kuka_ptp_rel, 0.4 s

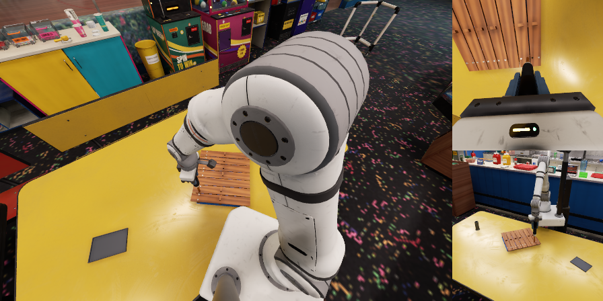R joints -72 21 123 0 36 -36, 191 404 195, 0 0 -100, -95 -31 0, 29. Torso joints 525. Base. Head 22 55. Camera -10 177 785, 53 22 -82, 38 -92 0

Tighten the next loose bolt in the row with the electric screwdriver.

PTP_REL {A1 0.01, A2 0.08, A3 0.01, A4 0.00, A5 -0.09, A6 -0.01}
GRIP(0.0)
